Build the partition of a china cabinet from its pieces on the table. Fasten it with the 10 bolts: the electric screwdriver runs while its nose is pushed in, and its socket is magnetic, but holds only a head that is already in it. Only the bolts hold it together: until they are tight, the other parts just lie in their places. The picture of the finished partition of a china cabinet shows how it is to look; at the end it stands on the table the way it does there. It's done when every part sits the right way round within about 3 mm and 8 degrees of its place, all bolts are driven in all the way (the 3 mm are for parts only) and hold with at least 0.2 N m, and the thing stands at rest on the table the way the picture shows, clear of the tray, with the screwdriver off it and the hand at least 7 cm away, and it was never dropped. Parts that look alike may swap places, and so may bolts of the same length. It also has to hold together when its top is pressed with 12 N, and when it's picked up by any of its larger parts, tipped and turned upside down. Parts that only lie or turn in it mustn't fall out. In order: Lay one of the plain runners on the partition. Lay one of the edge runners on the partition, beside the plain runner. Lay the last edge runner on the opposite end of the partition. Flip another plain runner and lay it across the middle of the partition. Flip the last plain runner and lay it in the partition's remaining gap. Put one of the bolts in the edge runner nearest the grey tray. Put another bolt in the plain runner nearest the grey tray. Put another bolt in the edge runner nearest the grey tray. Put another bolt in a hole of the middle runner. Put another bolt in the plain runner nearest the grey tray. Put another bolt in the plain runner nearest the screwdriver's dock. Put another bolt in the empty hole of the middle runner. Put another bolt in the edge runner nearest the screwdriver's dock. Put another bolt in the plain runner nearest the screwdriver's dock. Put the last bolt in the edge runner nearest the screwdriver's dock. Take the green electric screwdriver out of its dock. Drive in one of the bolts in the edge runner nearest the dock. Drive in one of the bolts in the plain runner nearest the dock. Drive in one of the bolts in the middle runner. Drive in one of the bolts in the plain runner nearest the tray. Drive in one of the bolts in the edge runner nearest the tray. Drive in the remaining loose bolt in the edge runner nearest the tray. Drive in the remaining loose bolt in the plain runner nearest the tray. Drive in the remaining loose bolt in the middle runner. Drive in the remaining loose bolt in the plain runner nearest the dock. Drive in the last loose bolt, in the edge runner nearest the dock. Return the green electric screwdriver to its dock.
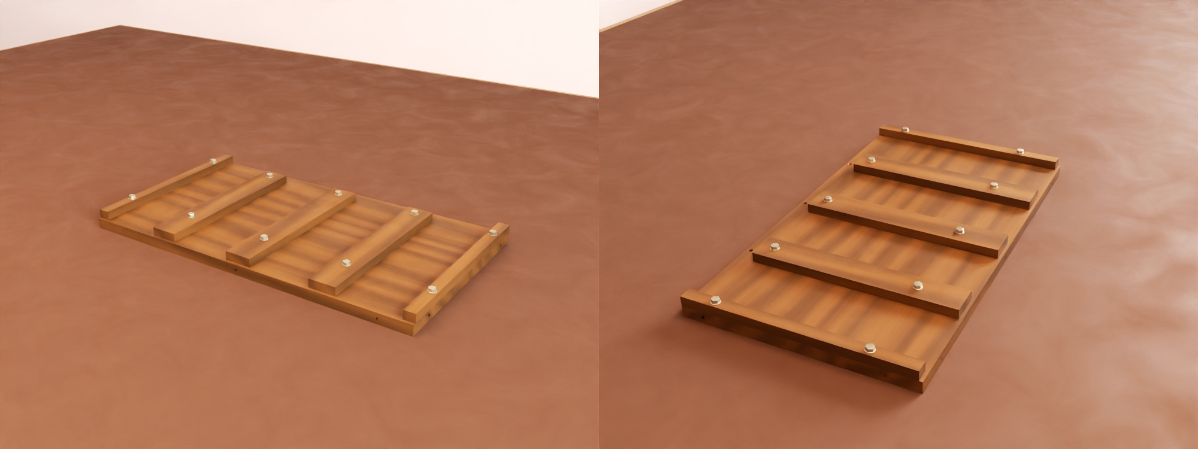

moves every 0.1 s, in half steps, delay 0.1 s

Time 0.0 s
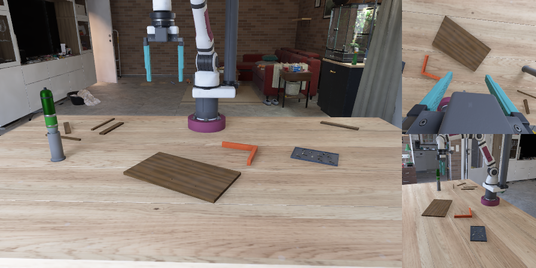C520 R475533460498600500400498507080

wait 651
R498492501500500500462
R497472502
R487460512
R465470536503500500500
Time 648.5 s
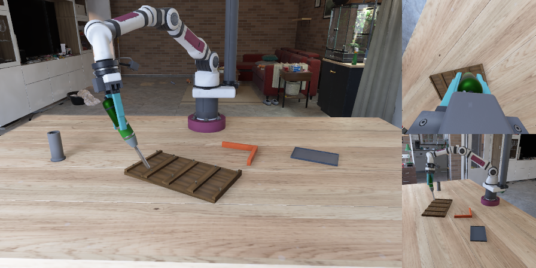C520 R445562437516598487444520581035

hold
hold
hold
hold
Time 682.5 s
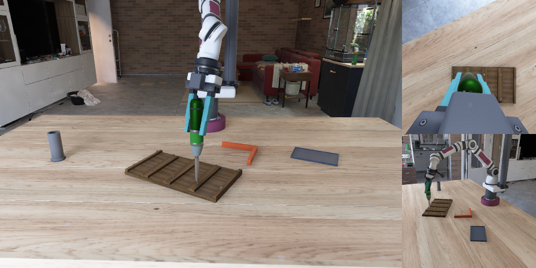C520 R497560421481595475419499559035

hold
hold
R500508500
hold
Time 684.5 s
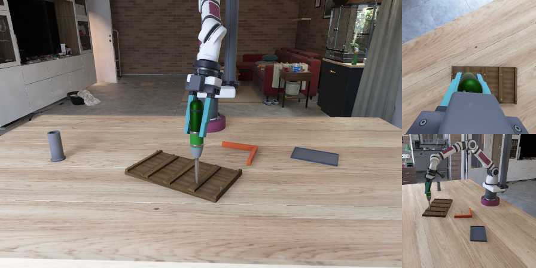C520 R497561422481595475419500559035

R500508500
hold
hold
hold
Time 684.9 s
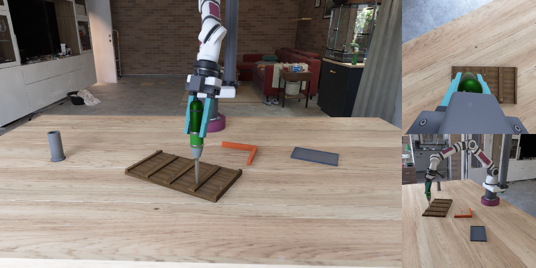C520 R497561422481595475419500559035

hold
hold
R500508500
hold
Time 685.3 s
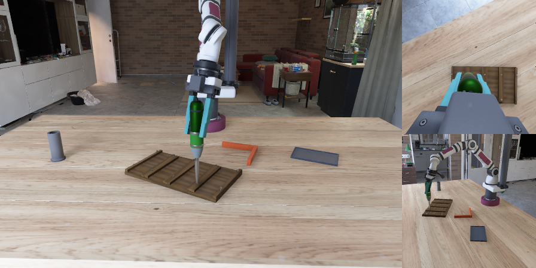C520 R497561422481595475419500559035

hold
hold
hold
hold
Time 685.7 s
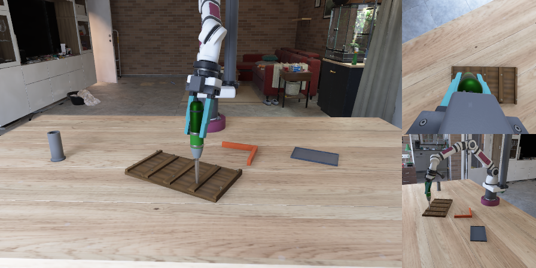C520 R497561422481595475419499559035

R498508501
hold
hold
R500508500
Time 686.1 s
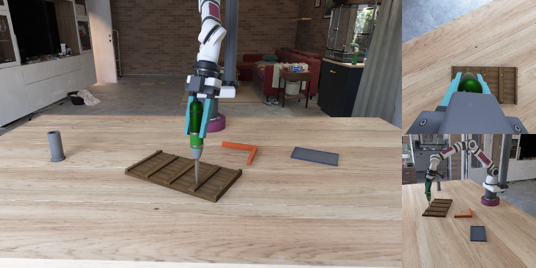C520 R496562422481595475419500559035

hold
hold
hold
hold
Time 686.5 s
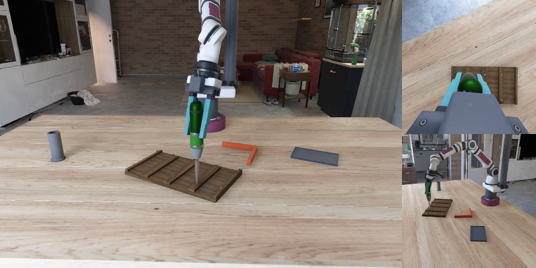C520 R496562422481595475419500559035

hold
hold
hold
hold
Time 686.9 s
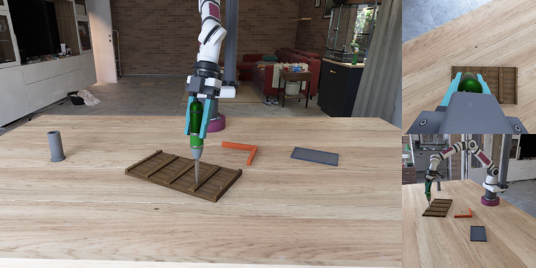C520 R497562422481595475419500559035

hold
hold
hold
hold
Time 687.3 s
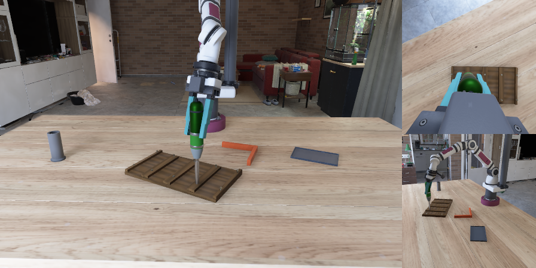C520 R496562422481595475419500559035

hold
hold
hold
hold
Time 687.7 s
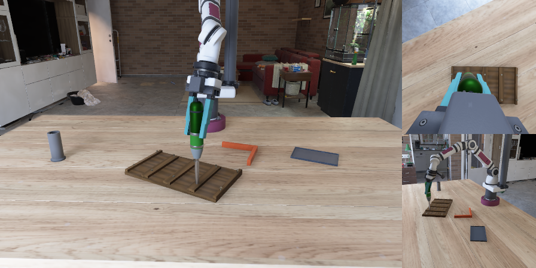C520 R496562422481595475419500559035

hold
R500504500
R500502500
R500500500
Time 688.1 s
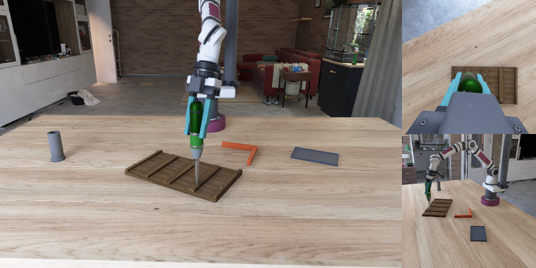C520 R496562422481595475419500559035

R500498500
R505498506495500504500
R512500513492500509500
R519500516488500514500
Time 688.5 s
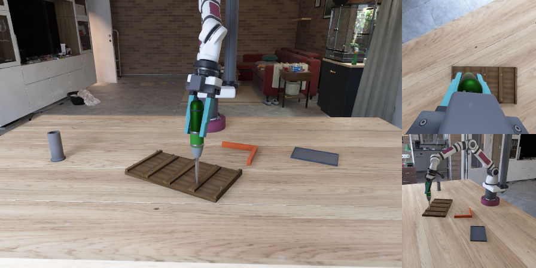C520 R497561422480594473419500559034

R523502518488500517500
R526502521486500518500
R525502524486500518500
R526504525488500517500
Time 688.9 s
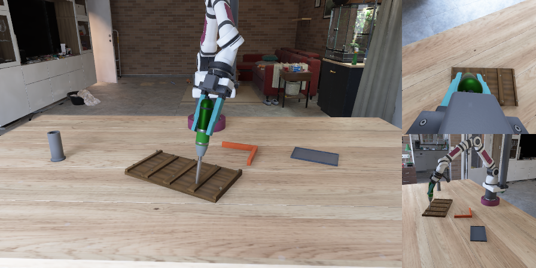C520 R501561425469588464420496560034

R526506525489502516500
R525508526489502516500
R522510526489502516500
R514504515493500510500
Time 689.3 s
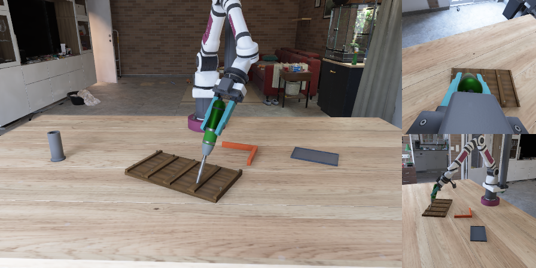C520 R507563430455575451421492560035

R505494504498500504500
R496488495503500498500
R492488489505500496500
R492490489502500496500
